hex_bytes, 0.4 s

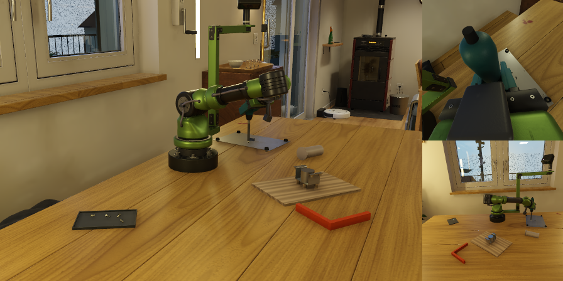R 143 345 1771, -43 53 73, 86 0 51, 35. Camera 1244, 0 26 97, 100 -1 0

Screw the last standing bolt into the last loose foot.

7F580280C800800800FFA
